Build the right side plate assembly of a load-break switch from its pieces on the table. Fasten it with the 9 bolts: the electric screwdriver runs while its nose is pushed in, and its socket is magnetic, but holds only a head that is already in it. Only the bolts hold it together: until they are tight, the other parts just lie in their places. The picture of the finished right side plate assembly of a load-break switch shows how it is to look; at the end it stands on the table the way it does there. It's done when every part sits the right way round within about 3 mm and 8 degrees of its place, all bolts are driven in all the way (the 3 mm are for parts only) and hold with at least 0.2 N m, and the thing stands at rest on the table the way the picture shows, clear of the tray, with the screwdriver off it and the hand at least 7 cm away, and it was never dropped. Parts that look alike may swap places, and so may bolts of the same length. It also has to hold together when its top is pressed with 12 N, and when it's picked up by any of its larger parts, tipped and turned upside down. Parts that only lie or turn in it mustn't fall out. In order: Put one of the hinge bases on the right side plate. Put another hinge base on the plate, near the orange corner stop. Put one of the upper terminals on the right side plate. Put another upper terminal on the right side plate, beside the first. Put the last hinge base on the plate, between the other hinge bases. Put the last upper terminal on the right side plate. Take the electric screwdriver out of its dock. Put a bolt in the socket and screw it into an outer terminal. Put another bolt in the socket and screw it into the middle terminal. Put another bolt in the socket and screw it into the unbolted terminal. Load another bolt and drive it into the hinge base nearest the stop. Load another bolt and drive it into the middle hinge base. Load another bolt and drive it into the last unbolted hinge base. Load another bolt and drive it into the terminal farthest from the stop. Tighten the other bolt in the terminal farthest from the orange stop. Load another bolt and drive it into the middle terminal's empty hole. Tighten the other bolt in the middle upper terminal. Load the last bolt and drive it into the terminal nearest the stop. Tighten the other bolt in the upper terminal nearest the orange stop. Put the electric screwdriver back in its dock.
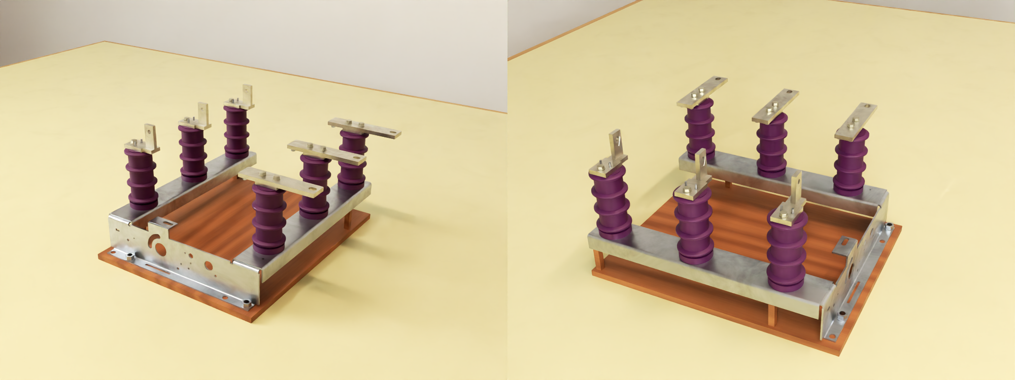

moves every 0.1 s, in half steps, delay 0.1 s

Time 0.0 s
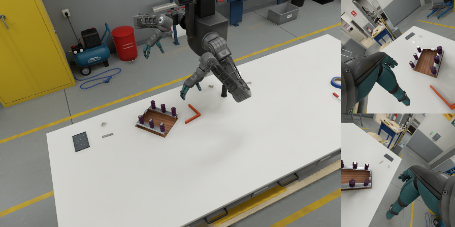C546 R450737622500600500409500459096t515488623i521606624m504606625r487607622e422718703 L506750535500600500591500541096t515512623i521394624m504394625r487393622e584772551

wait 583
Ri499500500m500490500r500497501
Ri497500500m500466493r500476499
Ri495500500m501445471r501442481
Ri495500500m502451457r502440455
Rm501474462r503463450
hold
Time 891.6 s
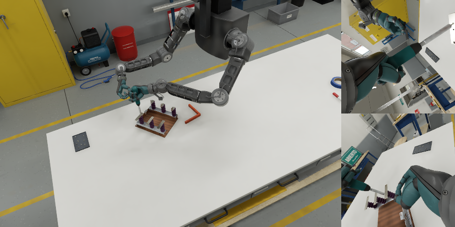C546 R403787574571538441430533436000t518539606i519550607m507544570r490541562e463765664 L411759535429511431569493428000t536438603i519465571m506466571r491469566e547751521

hold
Lm499489487
hold
hold
hold
hold
Li502491486
hold
hold
Lm500489487
hold
hold
hold
hold
Lr499490487
hold
hold
hold
Lm501489487
hold
hold
hold
hold
Li501491486
Lm500489487
hold
hold
hold
Lm499489487
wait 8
Lm500489486
hold
hold
Li502491486
hold
Lm501489487
hold
hold
Lr500490487
Lm500489487
hold
hold
hold
Lr499490487
hold
Lm499489487
hold
hold
L500500500
L500502500
L500504500
L500506500
L500498500
Lm500489487
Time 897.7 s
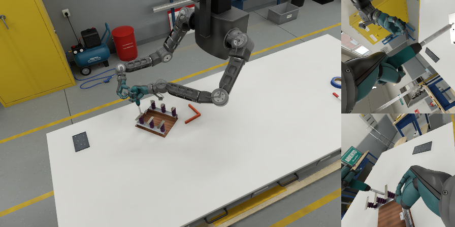C546 R403787574571538441430532436000t518539606i519550607m507544570r490541562e463765664 L411759535429512431569493428000t536438603i520465571m505466570r491469566e547751521

Li501491486
hold
hold
hold
hold
hold
Lr499490487
hold
hold
hold
Lm501489487
hold
hold
hold
hold
hold
Lm500489487
hold
hold
hold
hold
Lm499489487
Li502491486
hold
hold
hold
hold
hold
hold
hold
Lm500488487
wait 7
Lm501489487
hold
hold
hold
hold
Lm500489487
hold
hold
hold
hold
Lm499489487
hold
hold
Li501490486
hold
hold
hold
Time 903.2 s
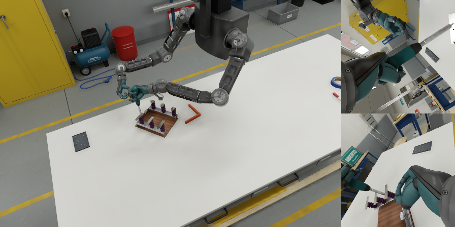C546 R403787574571538441430533436000t518539606i519550607m507544570r490541562e463765664 L411759535429511431569493428000t536438603i519465571m505466571r491469566e547751521

hold
Lm500489487
L500496500
L500494500
hold
L499498502
hold
L500500500
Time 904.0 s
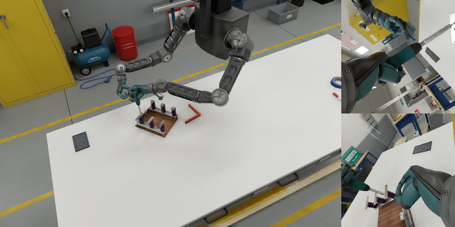C546 R403787574571538441430533436000t518539606i519550607m507544570r490541562e463765664 L411758536429511431569493428000t536438603i519465571m505466571r491469566e546751521

L501502496
hold
L498498500m501489487
hold
L497498503
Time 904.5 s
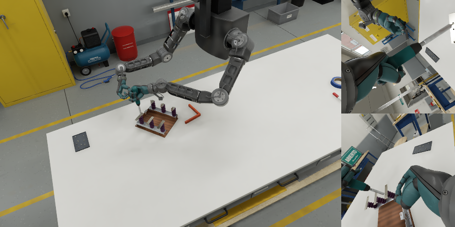C546 R403787574571538441430533436000t518539606i519550607m507544570r490541562e463765664 L411758536429511431569493428000t536438603i519465571m506466571r491469566e547751521

L500500502
L502500501i502491486
L504500499m500489487
L501500498
L497500497
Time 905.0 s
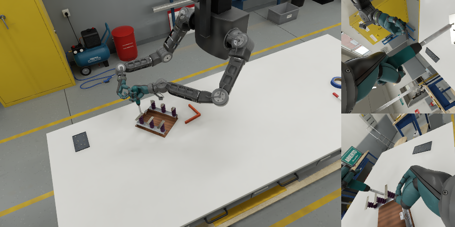C546 R403787574571538441430533436000t518539606i519550607m507544570r490541562e463765664 L412758536429511431569493428000t536438603i520465571m506466571r491469566e547751521

L495498497
L494498499
L498498500
L502500501
L504500501m499489487
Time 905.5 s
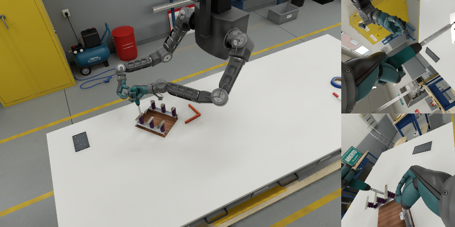C546 R403787574571538441430532436000t518539606i519550607m507544570r490541562e463765664 L411758536429511431569493428000t536438603i520465571m506466571r491469566e546751521

L504498501
L500498502
L496500501
L494500499
L495498497
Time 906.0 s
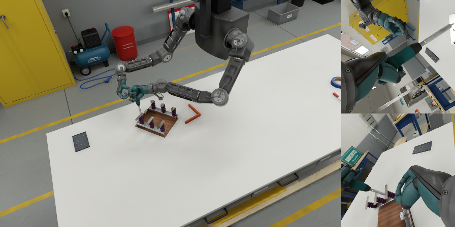C546 R403787574571538441430533436000t518539606i519550607m507544570r490541562e463765664 L411759536429511431569493428000t536438603i520465571m505466571r491469566e546751521

L499498496m500489487
L503500495
L504500499
L502498501
hold
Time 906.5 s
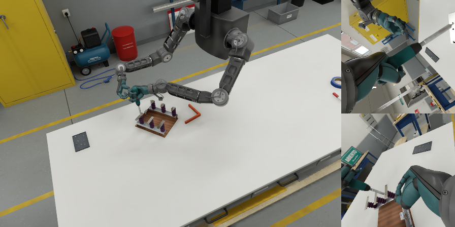C546 R403787574571538441430532436000t518539606i519550607m507544570r490541562e463765664 L411759535429511431569493428000t536438603i520465571m505466571r491469566e547751521

L499500502
hold
hold
hold
hold
hold
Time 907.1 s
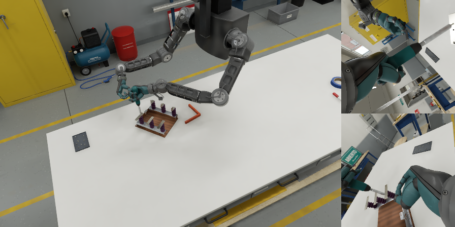C546 R403787574571538441430533436000t518539606i519550607m507544570r490541562e463765664 L411759536429511431569493428000t536438603i520465571m505466571r491469566e547751521

hold
hold
hold
hold
Lm501489487
hold
hold
Lr499490488
hold
Lm500489487
hold
hold
hold
hold
Lm499489487
hold
Li501490486
Lr499490487
hold
hold
hold
hold
hold
Lm500489486
hold
hold
hold
hold
Lm501489487r500490487
hold
hold
hold
hold
Lr499490487
Lm500489487
hold
Li502491486
hold
hold
Lm499489487
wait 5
Lm500489487
hold
hold
Lr499490487
hold
hold
hold
hold
L500500500
hold
L500502500
L498504499
L498504499
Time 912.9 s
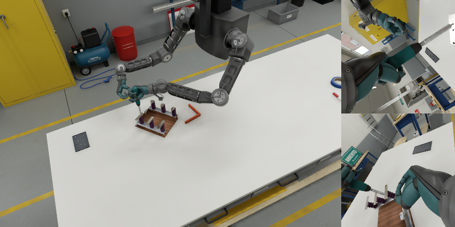C546 R403787574571538441430532436000t518539606i519550607m507544570r490541562e463765664 L411759536429511431569493428000t536438603i520465571m505466570r491469566e547752521

L500502500
L500502500
L500502500
Lm501489487
L500500500
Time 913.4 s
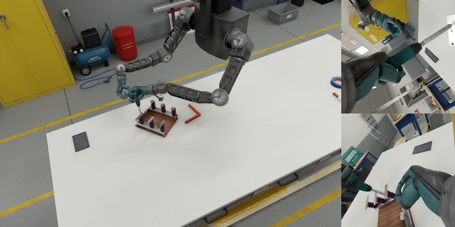C546 R403787574571538441430533436000t518539606i519550607m507544570r490541562e463765664 L411760536429511431569493428000t536438603i520465571m505466570r491469566e547752522

hold
L500502500
Lm500489487
L500498500
hold
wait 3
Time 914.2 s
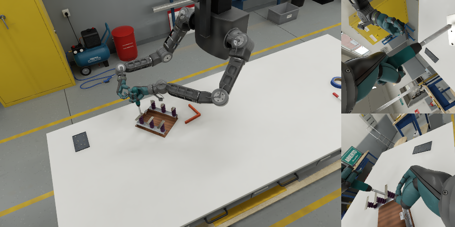C546 R403787574571538441430533436000t518539606i519550607m507544570r490541562e463765664 L411760536429511431569493428000t536438603i520465571m506466570r491469566e547752522

hold
Lm499489487
hold
hold
hold
Li501490487
hold
hold
Lm500489487
hold
hold
L500500500
hold
hold
Li502491486
hold
hold
hold
Lm501489487
hold
hold
hold
Lm500489487
hold
hold
hold
hold
hold
hold
hold
Lm499489487
hold
hold
hold
Li501491486
hold
Lm500489487
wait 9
Li502491486
Lm501489487
hold
hold
hold
hold
Lm500489487
hold
hold
hold
L500500500
L500500498
L501500498
L502500500m499489487
L500500502
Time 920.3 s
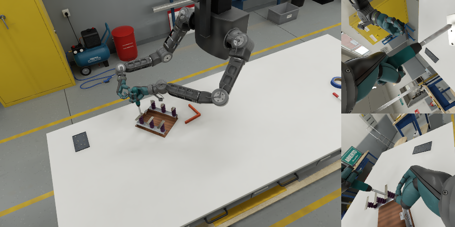C546 R403787574571538441430532436000t518539606i519550607m507544570r490541562e463765664 L411760535429511431569493428000t536438603i520465571m506466570r491469566e547752521

L497500505
L497500503i501491486
L496500499
L497500497
L501500496
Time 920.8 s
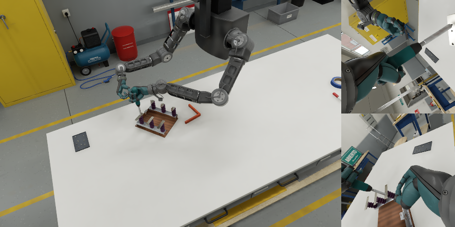C546 R403787574571538441430532436000t518539606i519550607m507544570r490541562e463765664 L411760536429511431569493428000t536438603i519465571m505466570r491469566e546752522

L505500495m500489487
L505500497
L504500501
L501500504
L498500507
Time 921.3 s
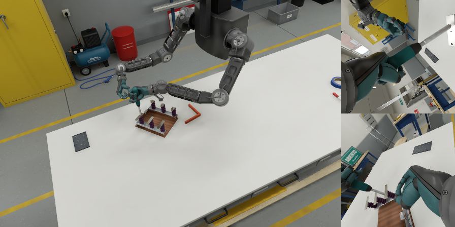C546 R403787574571538441430532436000t518539606i519550607m507544570r490541562e463765664 L412760535429512431569493428000t536438603i519465571m505466570r491469566e547752521

L497500505i502491486
L494500501
Lm501489487
hold
hold
